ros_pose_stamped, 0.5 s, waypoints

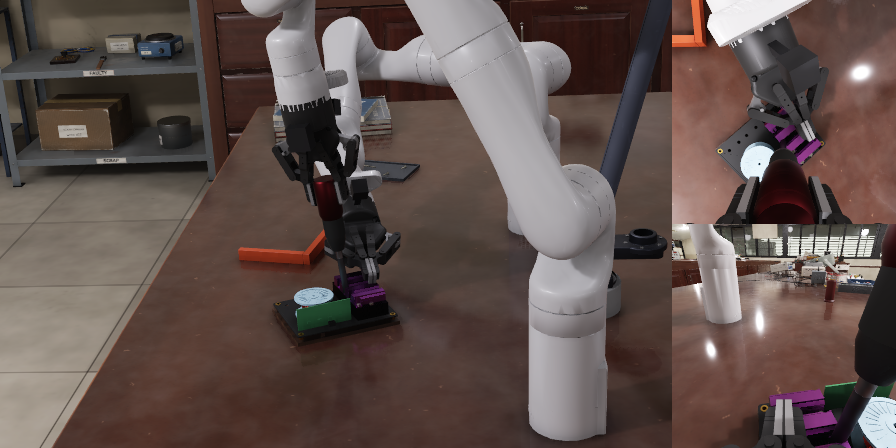R 329 -6 827, -24 92 -30, 97 25 2, 0. L 385 13 967, -15 -6 -99, -96 26 13, 37. Camera 175 1571 1524, 12 -92 -36, -99 -10 -7
right_pose: {position: {x: 0.3291, y: -0.0056, z: 0.8271}, orientation: {x: -0.489, y: -0.641, z: -0.367, w: 0.464}}
right_gripper: {position: 0.0000}
left_pose: {position: {x: 0.3851, y: 0.0130, z: 0.9669}, orientation: {x: 0.608, y: -0.790, z: -0.023, w: 0.077}}
left_gripper: {position: 0.0370}

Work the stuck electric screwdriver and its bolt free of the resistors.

right_pose: {position: {x: 0.3192, y: -0.0058, z: 0.8057}, orientation: {x: -0.498, y: -0.650, z: -0.344, w: 0.459}}
left_pose: {position: {x: 0.4083, y: 0.0146, z: 0.9739}, orientation: {x: 0.616, y: -0.783, z: -0.019, w: 0.087}}
left_gripper: {position: 0.0278}
